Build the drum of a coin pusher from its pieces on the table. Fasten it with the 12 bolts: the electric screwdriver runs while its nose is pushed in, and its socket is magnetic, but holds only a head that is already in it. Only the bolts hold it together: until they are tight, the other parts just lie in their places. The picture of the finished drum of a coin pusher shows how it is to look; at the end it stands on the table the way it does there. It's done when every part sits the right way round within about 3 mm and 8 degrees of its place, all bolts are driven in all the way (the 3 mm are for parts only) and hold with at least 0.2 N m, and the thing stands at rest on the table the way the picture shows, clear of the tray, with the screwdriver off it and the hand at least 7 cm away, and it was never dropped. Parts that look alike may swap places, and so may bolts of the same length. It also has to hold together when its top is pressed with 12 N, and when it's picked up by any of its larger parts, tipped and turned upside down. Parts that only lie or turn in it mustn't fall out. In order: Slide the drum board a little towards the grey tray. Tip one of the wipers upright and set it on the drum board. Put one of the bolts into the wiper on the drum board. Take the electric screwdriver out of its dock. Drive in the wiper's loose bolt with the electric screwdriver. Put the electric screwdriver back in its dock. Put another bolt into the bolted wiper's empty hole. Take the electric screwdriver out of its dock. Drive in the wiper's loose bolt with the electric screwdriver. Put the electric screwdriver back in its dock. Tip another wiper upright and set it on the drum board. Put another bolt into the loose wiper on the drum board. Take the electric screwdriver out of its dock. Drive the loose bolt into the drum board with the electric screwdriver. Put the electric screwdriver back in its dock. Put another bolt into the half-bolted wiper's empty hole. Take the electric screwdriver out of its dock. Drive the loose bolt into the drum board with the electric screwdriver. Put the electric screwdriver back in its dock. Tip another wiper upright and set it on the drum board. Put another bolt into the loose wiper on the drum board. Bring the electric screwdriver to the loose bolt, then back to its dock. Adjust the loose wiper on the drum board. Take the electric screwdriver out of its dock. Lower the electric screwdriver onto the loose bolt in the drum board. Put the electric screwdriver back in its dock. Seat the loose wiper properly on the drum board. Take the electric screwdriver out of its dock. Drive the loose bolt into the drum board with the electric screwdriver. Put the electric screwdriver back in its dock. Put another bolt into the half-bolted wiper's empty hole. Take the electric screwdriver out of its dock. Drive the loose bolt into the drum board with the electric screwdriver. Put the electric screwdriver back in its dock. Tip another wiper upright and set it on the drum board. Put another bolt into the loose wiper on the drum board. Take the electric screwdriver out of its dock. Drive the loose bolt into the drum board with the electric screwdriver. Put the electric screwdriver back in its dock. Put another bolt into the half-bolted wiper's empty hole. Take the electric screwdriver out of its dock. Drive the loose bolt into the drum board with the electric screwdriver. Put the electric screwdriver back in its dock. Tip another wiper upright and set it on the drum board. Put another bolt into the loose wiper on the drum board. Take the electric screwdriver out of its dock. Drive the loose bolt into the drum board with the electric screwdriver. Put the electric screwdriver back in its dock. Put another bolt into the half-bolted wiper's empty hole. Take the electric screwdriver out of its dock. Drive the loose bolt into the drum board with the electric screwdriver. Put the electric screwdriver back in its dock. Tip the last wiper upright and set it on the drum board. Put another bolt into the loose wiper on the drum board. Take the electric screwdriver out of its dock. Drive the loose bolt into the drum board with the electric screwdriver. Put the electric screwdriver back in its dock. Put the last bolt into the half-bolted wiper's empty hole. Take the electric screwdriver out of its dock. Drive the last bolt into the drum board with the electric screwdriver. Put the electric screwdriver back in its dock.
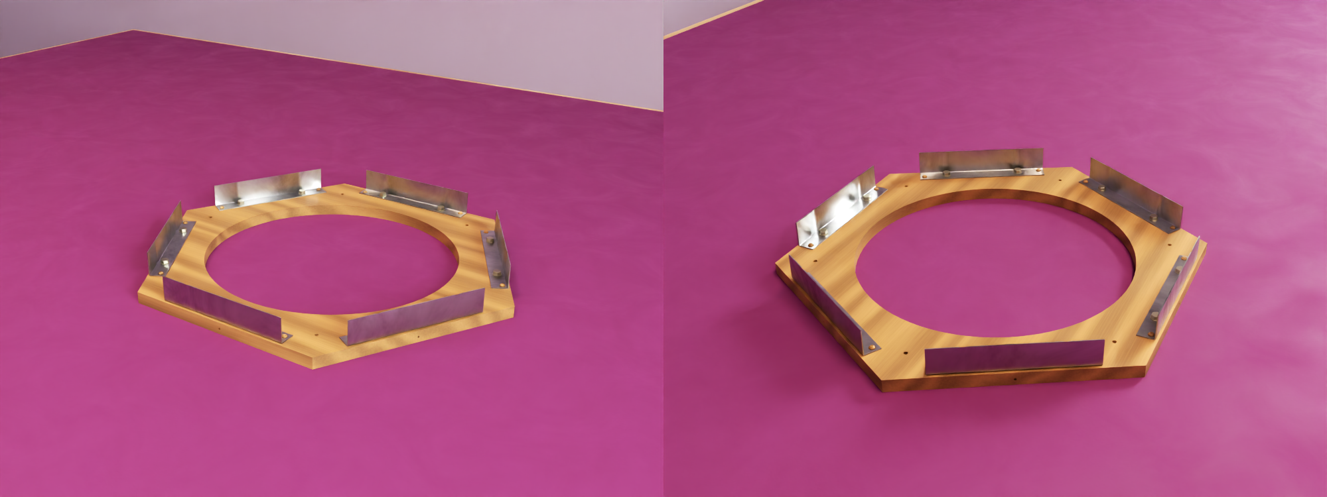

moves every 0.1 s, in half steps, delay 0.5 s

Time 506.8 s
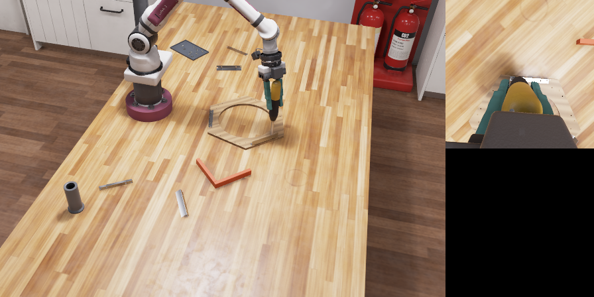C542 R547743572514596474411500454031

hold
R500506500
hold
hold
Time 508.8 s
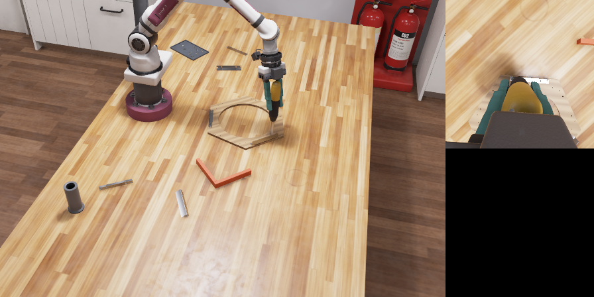C542 R547744572514596474411500454031

hold
hold
hold
hold
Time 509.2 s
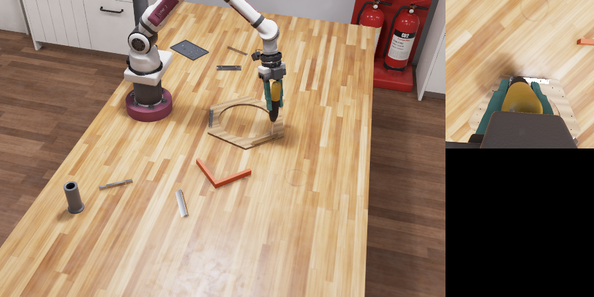C542 R547744572514596474412500453031

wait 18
R502506501499500502500
R505506504497500505500
R508508506495500506500
R508506506494500508500
R510506507493500510500
R512506508493500510500
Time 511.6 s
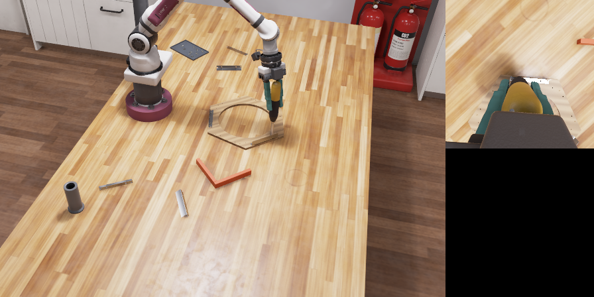C542 R547744572514596474411500454031

R512508508492500512500
R512508508492500512500
R510508507493500510500
R510508507493500510500
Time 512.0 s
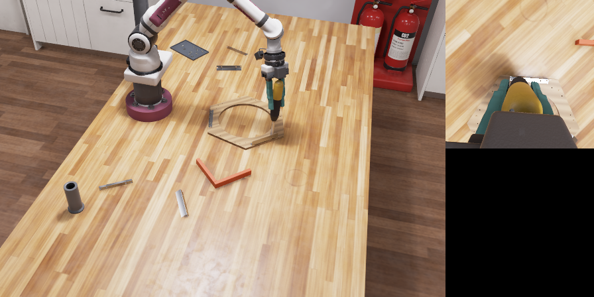C542 R549744574508595470411494454031

R510508507493500510500
R508510506494500508500
R507510503494498508500
R509508504494498508500
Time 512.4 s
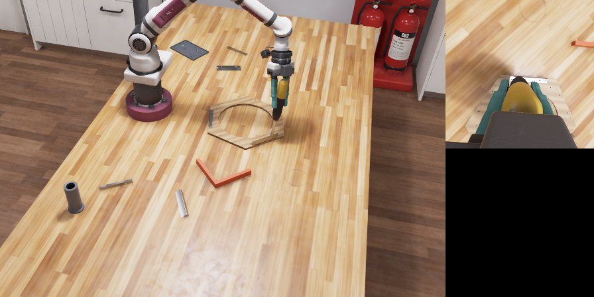C542 R551744575501594466412485455031

R507508503494500508500
R507508503495500506500
R507508503495500506500
R507508503494498508500
